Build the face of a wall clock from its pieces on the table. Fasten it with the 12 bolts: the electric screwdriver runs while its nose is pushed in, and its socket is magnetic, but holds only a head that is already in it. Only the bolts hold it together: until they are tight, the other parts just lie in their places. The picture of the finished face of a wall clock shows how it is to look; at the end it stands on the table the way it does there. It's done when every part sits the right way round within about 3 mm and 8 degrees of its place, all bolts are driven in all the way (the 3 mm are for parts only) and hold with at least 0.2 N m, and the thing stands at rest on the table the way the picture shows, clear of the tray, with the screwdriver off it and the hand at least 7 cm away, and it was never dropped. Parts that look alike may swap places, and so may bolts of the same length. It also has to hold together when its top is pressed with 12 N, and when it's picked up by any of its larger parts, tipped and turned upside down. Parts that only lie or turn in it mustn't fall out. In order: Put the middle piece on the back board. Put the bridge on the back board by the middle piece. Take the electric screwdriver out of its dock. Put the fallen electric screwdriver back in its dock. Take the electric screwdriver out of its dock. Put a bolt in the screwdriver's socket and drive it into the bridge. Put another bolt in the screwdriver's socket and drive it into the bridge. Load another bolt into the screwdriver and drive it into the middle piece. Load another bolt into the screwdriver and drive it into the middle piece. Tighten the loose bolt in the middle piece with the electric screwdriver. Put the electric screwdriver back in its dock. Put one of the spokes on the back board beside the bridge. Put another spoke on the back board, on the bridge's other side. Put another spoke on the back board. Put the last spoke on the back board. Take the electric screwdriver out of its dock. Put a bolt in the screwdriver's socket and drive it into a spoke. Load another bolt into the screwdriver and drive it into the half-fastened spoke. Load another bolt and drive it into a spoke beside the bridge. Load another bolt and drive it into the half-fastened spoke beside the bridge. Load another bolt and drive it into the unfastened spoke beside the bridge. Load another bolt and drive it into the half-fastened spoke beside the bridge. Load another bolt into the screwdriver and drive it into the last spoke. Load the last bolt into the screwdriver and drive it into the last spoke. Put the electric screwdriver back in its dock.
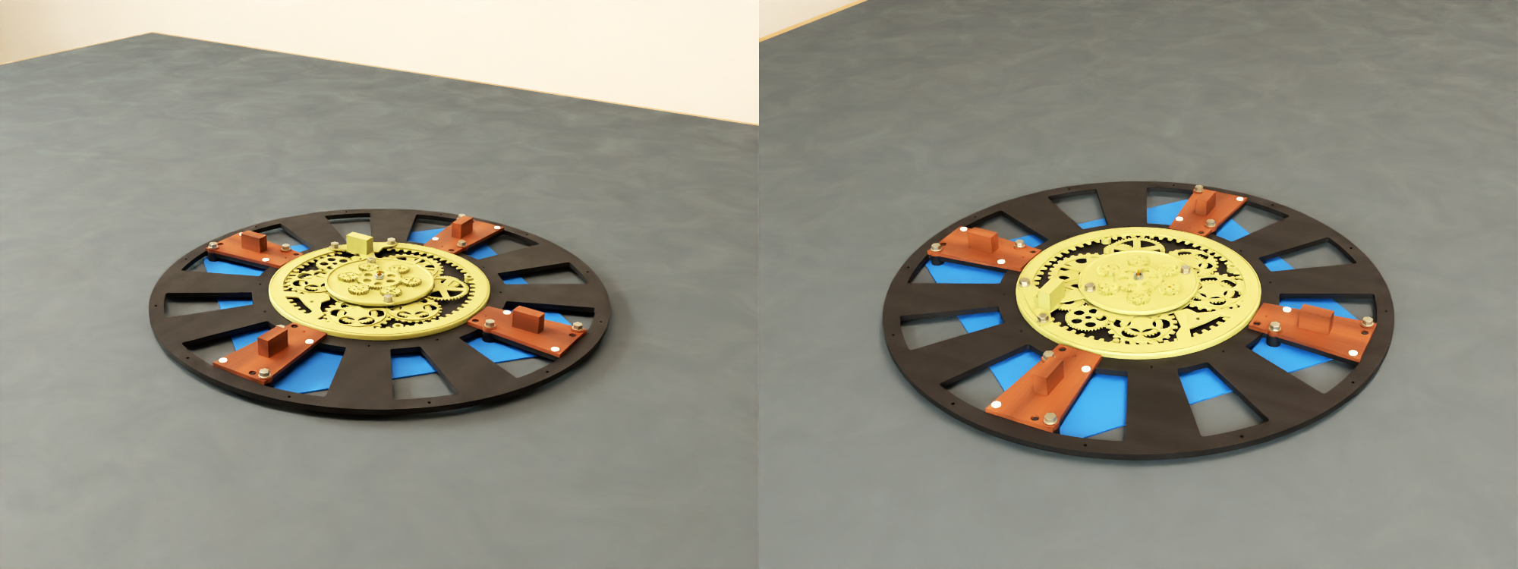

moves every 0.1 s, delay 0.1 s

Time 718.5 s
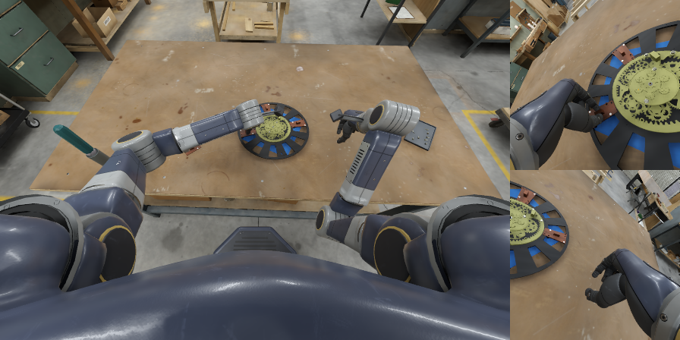C564 R575622344500600500518500598014t515527624i515567625m506544574r490540566l478539559e557627269 L492641367498600501526502403000t515464624i516443626m506455562r490457556l478459551e427593309 E500564

L499497499
L500496499i499497500m500500502r500501502l500501501
L500496499m500501506r500501505l500501504
L500497499t500501500r500501505l501502505
Lm500500506r500501506l501502505
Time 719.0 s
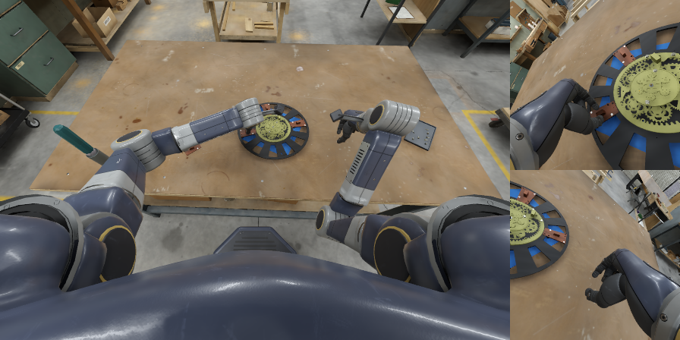C564 R575622344500600500518500598014t515527624i515567625m506544574r490540566l478539559e557627269 L492640367498600502526502403005t515467624i515439626m506456567r490458559l478460554e427592309 E500564

Lm500500502r500501505l500501504
L500499499m500500502r500501504l500500503
Lm500500502
Lr500500501l500500501
Lm500500502r500500501
Lm500500502
hold
Lm500500502
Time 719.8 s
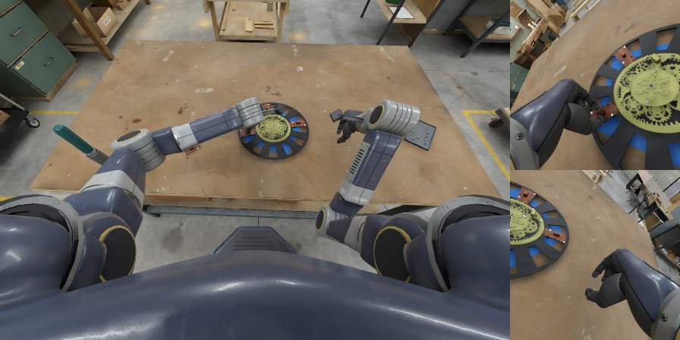C564 R575622344500600500518500598014t515527624i515567625m506544574r490540566l478539559e557627269 L492639367498600502526502403005t515468624i515439626m506456573r490460566l479461559e427592309 E500564

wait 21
L499496499
L499490499t500501500i500499500
L497482499501501500500t500506500i500494500
L495475497500503500500e491489503
L483476493500510500500
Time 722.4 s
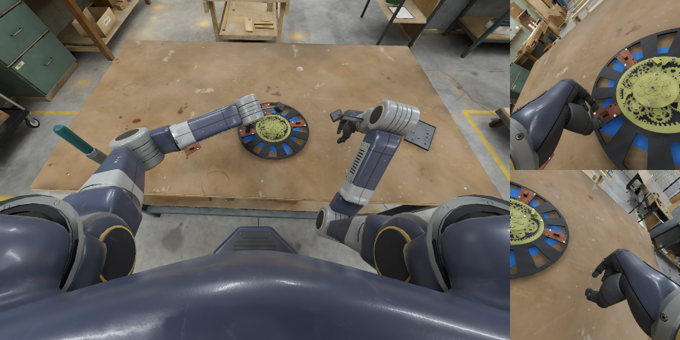C564 R575622344500600500518500598014t515527624i515567625m506544574r490540566l478539559e557627269 L491634366498600502524503403010t515471624i515435626m506456575r490460566l479461559e425590310 E500564

L470484489500519500500
L461491486499525499500e446498470
L459494485499527499500
L459496486500526500500
L459499485499526500500e457493458
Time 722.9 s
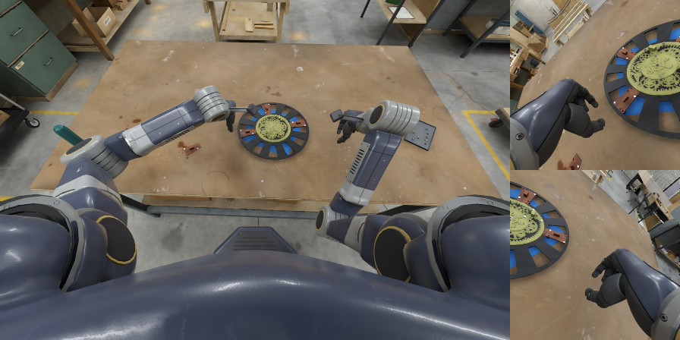C564 R575622344500600500518500598014t515527624i515567625m506544574r490540566l478539559e558627269 L476628361499600502490502401014t515474624i515433626m507456575r490460566l479461559e404588298 E500564

L459500485499526500500
L459500486499526500500
L459502486499527500500
L459504486499527500500
L460508486499526500500
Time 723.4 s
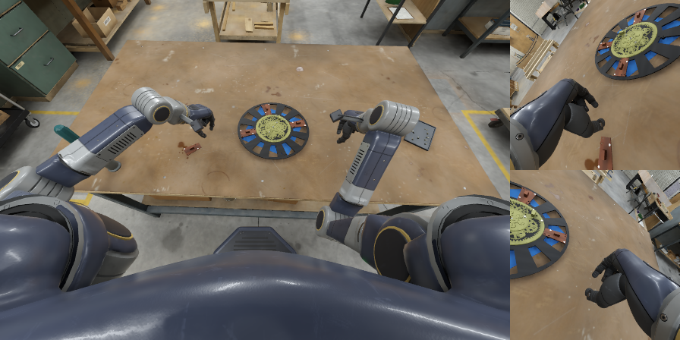C564 R575622344500600500518500598014t515527624i515567625m506544574r490540566l478539559e558627269 L451628353500600501440501420014t515474624i515433626m507456575r490460566l479461559e383584272 E500564

L462511486500524500500
L471509489500519500500e497502487
L481506492500514500500
R501500499 L491503495500508500500
L498501498
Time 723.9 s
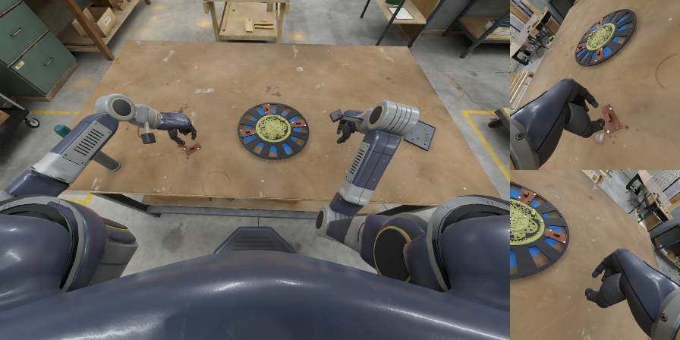C564 R575622345500600500518500598014t515527624i515567625m506544574r490540566l478539559e558627269 L435633347501600501416501446014t515474624i515433626m507456575r490460566l479461559e381585265 E500564

hold
hold
hold
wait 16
L500501499
L500504499
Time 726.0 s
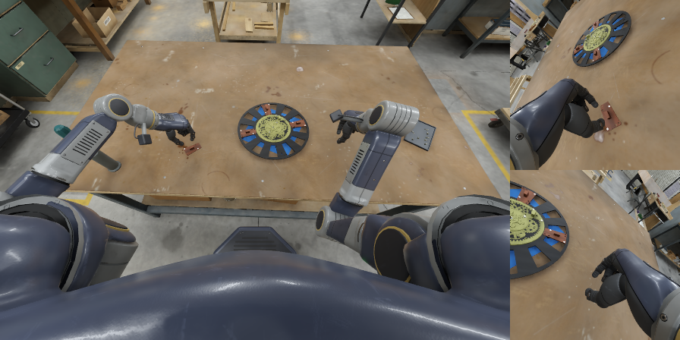C564 R575623344500600500518500598014t515527624i515567625m506544574r490540566l478539559e558627269 L435633347500600501416501447014t515474624i515433626m507456575r490460566l479461559e381585265 E500564

L501510500
L501517500
L502519499500501501500
L502516499
L501511499e501502502
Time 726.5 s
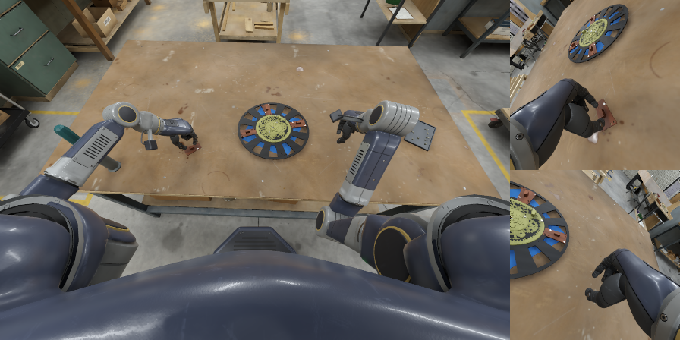C564 R575623344500600500518500598014t515527624i515567625m506544574r490540566l478539559e558627269 L435641347500600500415500447014t515474624i515433626m507456575r490460566l479461559e383589265 E500564

L500506499
L500502499
hold
hold
Lt500496500i500504500
Lt500495500i500506500
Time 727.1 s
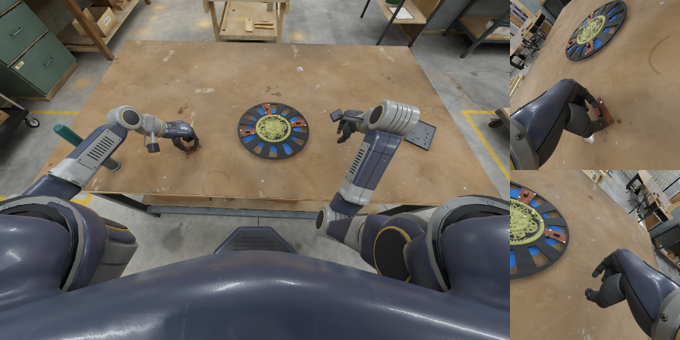C564 R575622344500600500518500598014t515527624i515567625m506544574r490540566l478539559e558627269 L435643347500600501415500447014t515474624i515433626m507456575r490460566l479461559e383589265 E500564

Lt500495500i500506500
Lt500496500i500507500
Lt500498500i500503500
Lt500496499i501506498m500500499
Lt501491497i502510496m500500497r500500497l500499498
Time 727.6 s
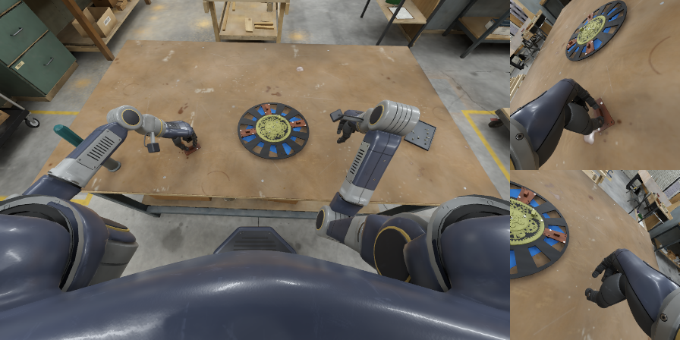C564 R575622344500600500518500598014t515527624i515567625m506544574r490540566l478539559e558627269 L435643347500600501415500447007t515469625i515439627m507456575r490460566l479461559e383589265 E500564

Lt501486496i502513495l501500497
Lm500500497r500500497l501500497
Lm500500497r500500497l501500498
Lt502486496m500500497r500500497l500500498
Lm500500497r500500497l500500498
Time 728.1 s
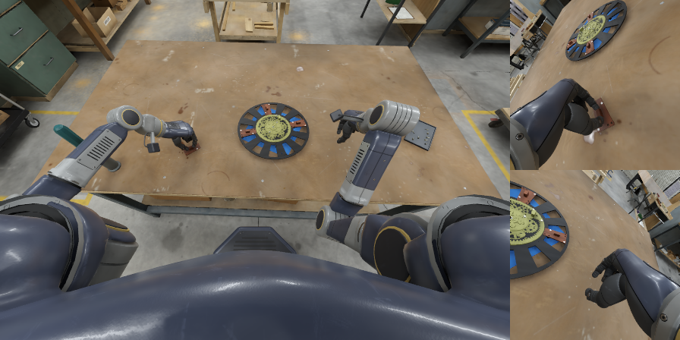C564 R575622344500600500518500598014t515527624i515567625m506544574r490540566l478539559e558627269 L435643347500600501415500447005t515468624i516441625m507456571r490460562l479461556e383589265 E500564

Lm500500497r500499497l500500498
Lm500500497r500499497l500499498
Lm500500497l500499498
Lm500500497r500499498
Lm500500497l500499499
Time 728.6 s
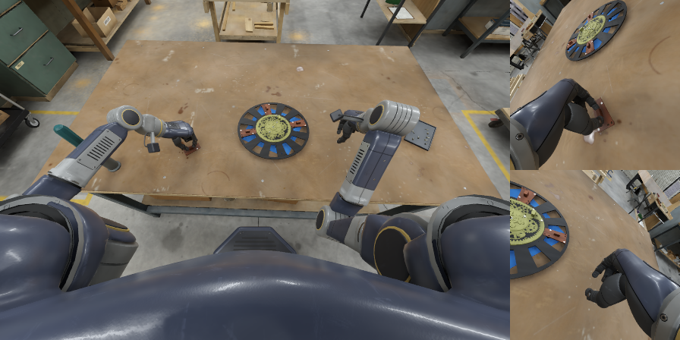C564 R575622344500600500518500598014t515527624i515567625m506544574r490540566l478539559e558627269 L435643347500600501415500447005t515468624i516441625m507456565r490459558l479460552e383589265 E500564

Lm500499498r500499499
Lr500499499
L500498500l500499499
L500495500r499499499
L500489499
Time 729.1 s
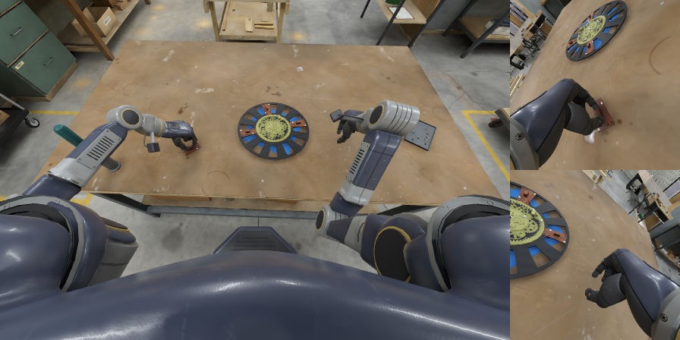C564 R575622344500600500518500598014t515527624i515567625m506544574r490540566l478539559e558627269 L435643348500600501415500447006t515468624i516441625m507455563r490458556l479458551e383589265 E500564

L502482498500499500500
L509475499500497500500
L518474499500493500500
L533484498500488500500e499491510
L544494498500483500500
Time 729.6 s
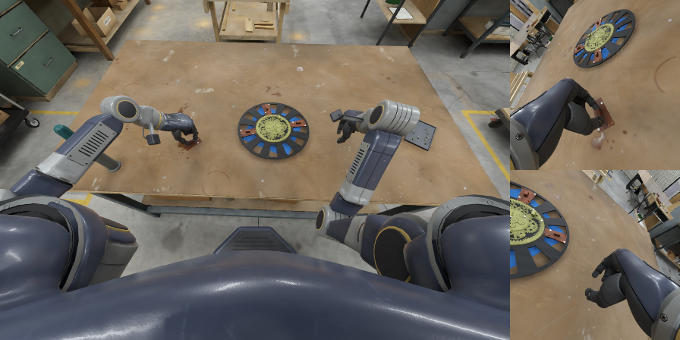C564 R575622344500600500518500598014t515527624i515567625m506544574r490540566l478539559e558627269 L441632347500600501420500440006t515468624i516441625m507455563r489457556l478458551e381585266 E500564

L550499498500481500500
L550500497500481500500
L550499497500481500500
L550499498500480499500
L549499499501480499500
